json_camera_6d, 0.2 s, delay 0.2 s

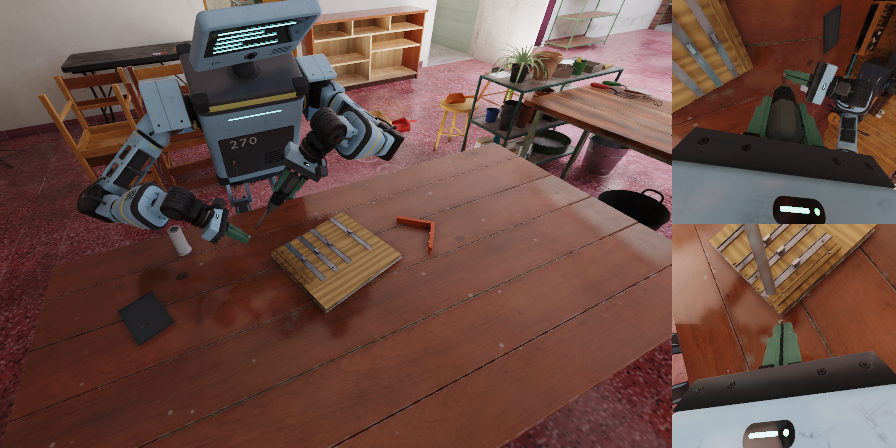R -277 42 967, 70 47 54, 14 66 -74, 2. L -140 -95 871, -58 67 46, -80 -36 -49, 34. Base. Camera 766, -3 -75 -66
{"right": {"position": [-0.277, 0.042, 0.967], "rotation": [0.702, -0.592, -0.395, 0.138, 0.658, -0.740], "gripper": 0.002}, "left": {"position": [-0.140, -0.095, 0.871], "rotation": [0.162, 0.647, -0.745, -0.795, -0.362, -0.487], "gripper": 0.034}, "base": [0.000, 0.000, 0.000]}

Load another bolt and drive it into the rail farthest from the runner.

{"right": {"position": [-0.276, 0.041, 0.969], "rotation": [0.694, -0.611, -0.380, 0.157, 0.643, -0.749], "gripper": 0.000}, "left": {"position": [-0.140, -0.096, 0.871], "rotation": [0.162, 0.646, -0.746, -0.793, -0.364, -0.488], "gripper": 0.000}, "base": [0.000, 0.000, 0.000]}
